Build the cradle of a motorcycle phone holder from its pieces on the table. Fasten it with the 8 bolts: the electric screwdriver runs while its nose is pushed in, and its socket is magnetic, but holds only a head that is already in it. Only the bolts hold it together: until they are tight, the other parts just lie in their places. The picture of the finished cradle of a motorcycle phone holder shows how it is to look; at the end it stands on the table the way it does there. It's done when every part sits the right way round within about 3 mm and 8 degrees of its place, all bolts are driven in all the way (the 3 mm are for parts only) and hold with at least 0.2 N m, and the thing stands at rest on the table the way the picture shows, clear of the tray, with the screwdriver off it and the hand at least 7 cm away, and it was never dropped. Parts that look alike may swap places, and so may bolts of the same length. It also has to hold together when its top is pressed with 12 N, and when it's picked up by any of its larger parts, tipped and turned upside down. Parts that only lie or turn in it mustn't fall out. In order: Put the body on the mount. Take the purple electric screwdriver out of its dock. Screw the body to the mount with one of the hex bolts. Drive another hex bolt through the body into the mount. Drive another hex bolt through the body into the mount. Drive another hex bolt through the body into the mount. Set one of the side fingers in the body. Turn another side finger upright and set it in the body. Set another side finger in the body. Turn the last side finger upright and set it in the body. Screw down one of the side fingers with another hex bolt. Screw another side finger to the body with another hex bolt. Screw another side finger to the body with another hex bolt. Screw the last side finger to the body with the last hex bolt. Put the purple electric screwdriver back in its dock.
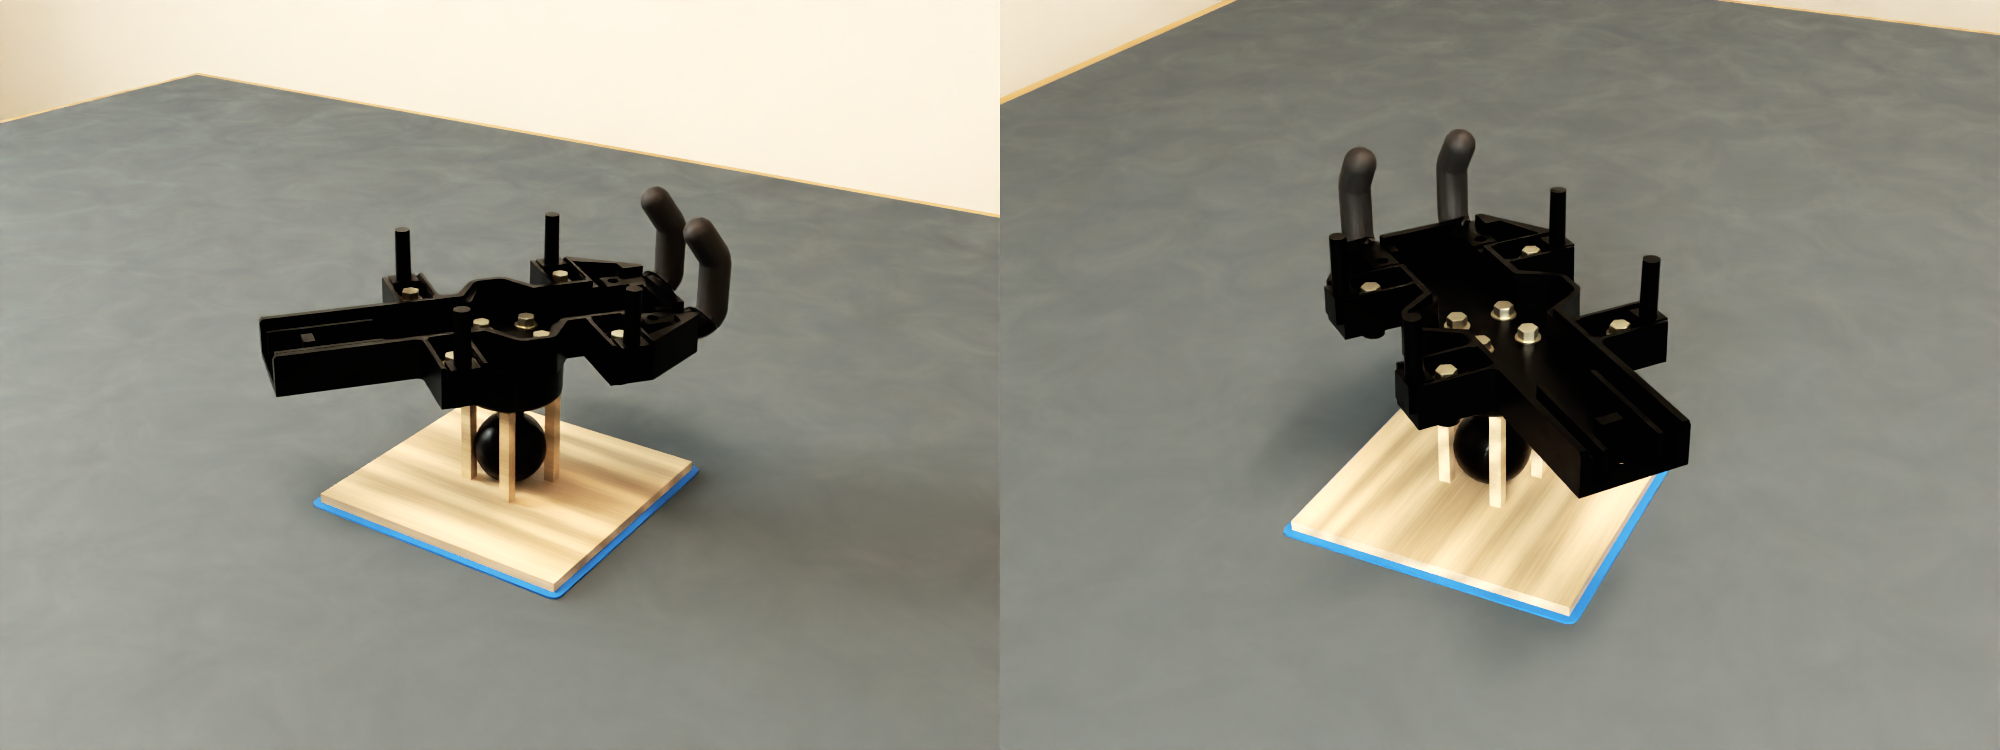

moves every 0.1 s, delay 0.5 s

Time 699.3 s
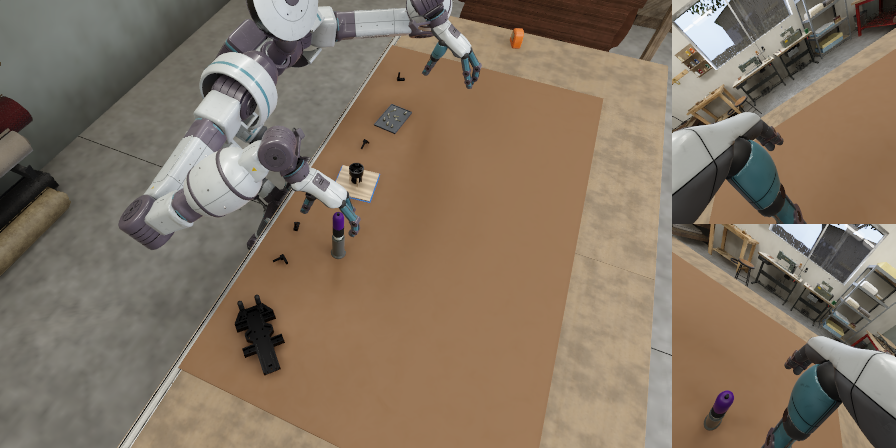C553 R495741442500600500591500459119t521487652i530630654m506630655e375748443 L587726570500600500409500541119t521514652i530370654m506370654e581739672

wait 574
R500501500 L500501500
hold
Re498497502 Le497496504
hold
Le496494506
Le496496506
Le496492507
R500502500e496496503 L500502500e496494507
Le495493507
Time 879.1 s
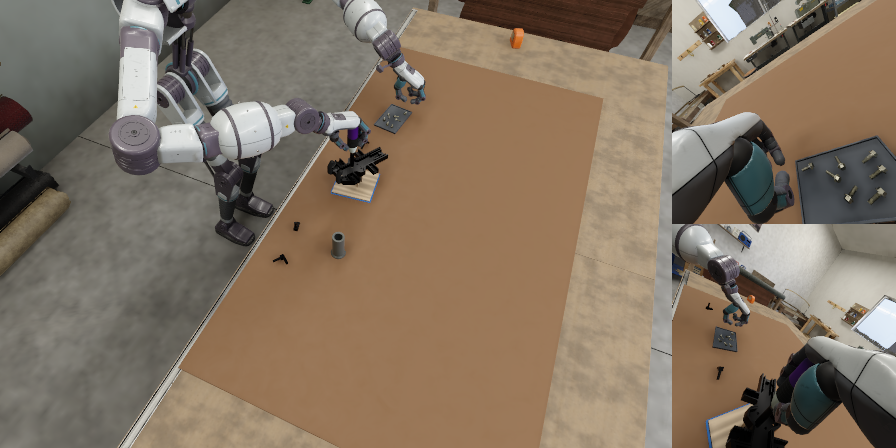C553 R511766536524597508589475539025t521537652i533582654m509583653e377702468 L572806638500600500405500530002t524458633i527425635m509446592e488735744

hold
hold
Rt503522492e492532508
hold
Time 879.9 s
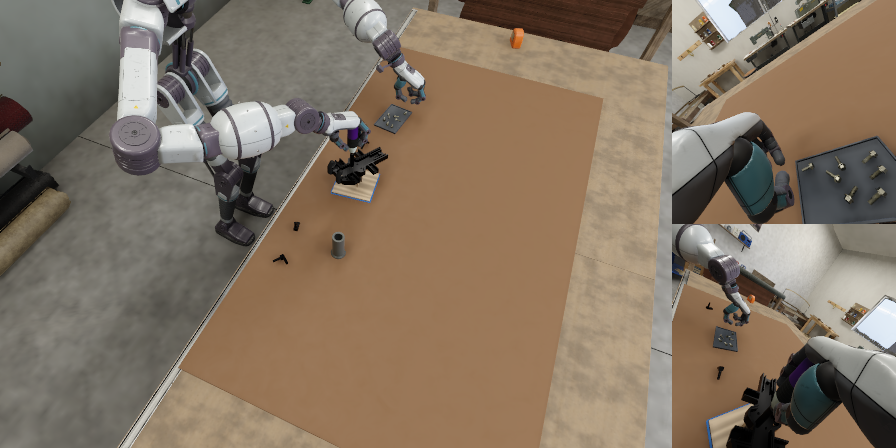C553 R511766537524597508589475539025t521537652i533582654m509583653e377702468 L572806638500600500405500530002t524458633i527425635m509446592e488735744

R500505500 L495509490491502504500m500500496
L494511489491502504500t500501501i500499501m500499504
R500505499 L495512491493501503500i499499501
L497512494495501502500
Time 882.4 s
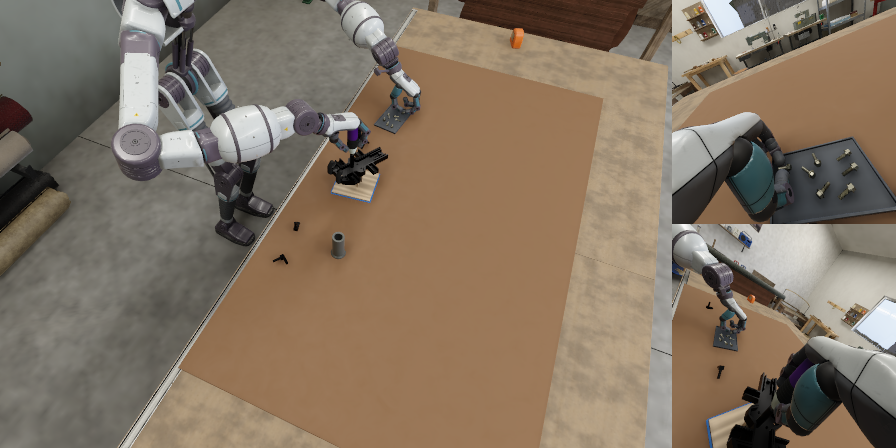C553 R511767537524597508589475539025t520537652i533581654m510583653e375710470 L567814632493598483406499533000t524456633i527427635m509446593e485740745

Lt500495498i500505498m500500496
L500502500t501495498m500500496
L500503500t501493497i501507497m500500496
R500506500t506523493 Lm500500496
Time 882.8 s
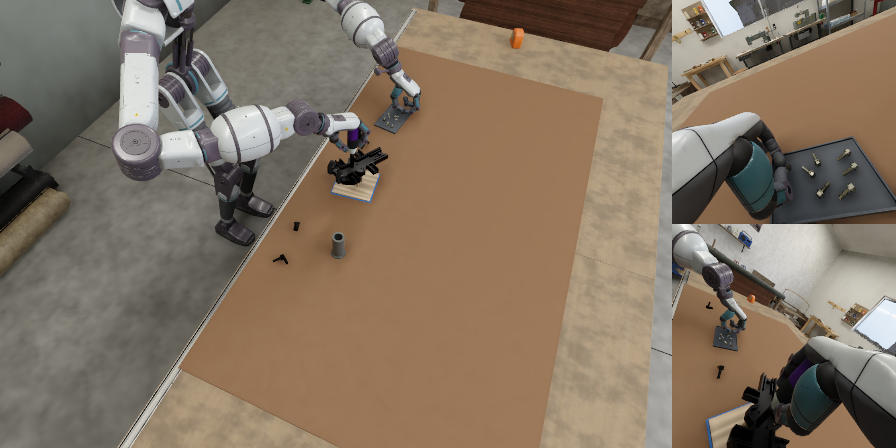C553 R511767537524597508589475539025t520537652i533582654m510583653e375710470 L567815632493598483406499533000t525451631i528432633m509446590e485740745

Lm500500496
hold
Rt507523493 L500502500m500499498
L499499500
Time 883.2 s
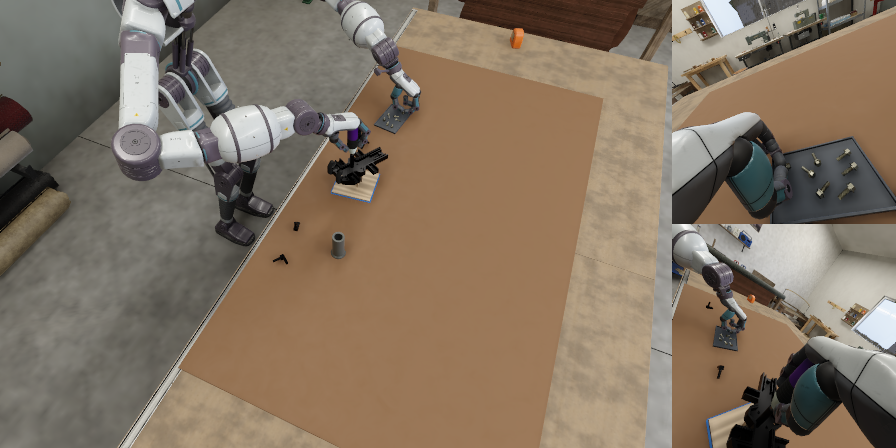C553 R511767537524597508589475539025t520537652i533582654m510583653e375710470 L567814632493598483406499533000t524451631i528432634m509445585e485740745

L499495500m500499499
R500505500 L500490500
L501489500
hold
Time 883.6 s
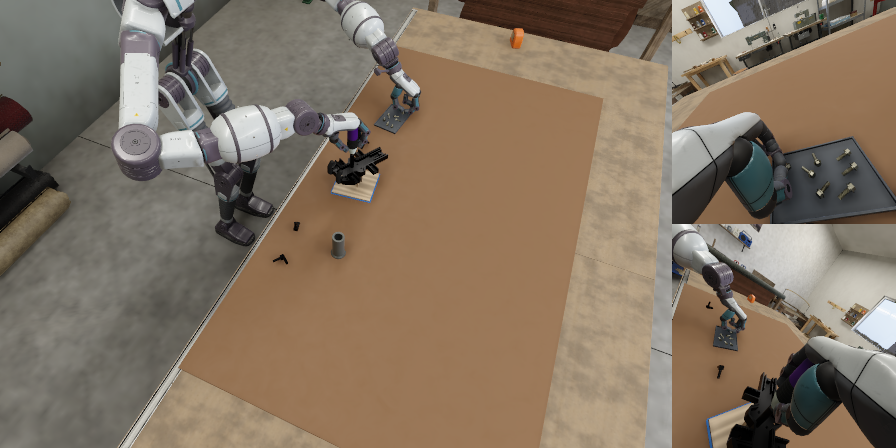C553 R511767537524597508589475539025t520537652i533582654m510583653e375710470 L567814632493598483406499533000t524450632i528432634m509445580e485740745

hold
hold
L501500499
hold
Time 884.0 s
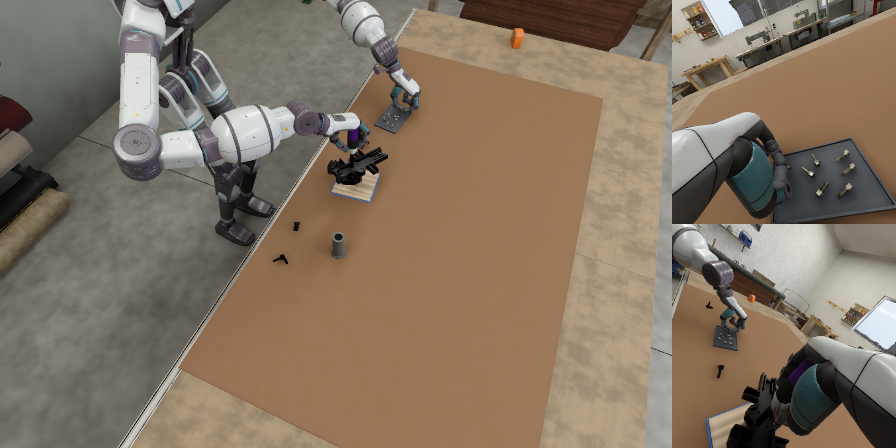C553 R512767536524597508589475539025t521537652i533582654m510583653e375710470 L567812632493598483406499533000t524450632i528432634m509444579e485739746

hold
hold
hold
hold
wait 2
